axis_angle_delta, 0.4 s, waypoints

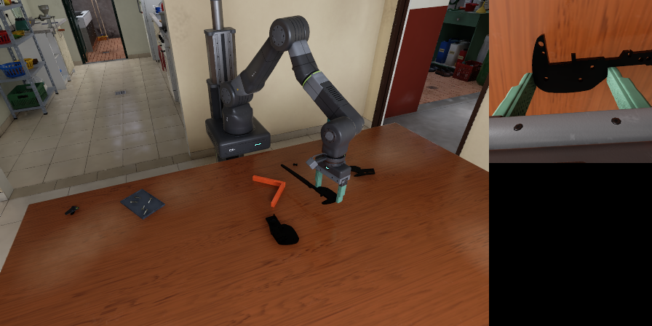R 659 123 71, -1 0 -100, -97 -23 1, 85. Base. Camera 1305 -374 703, -80 25 -55, 33 94 -4

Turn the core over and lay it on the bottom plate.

position: 5.7 -15.0 1.1; rotation: -0.02 0.00 -1.00 10.8; gripper: 7.5
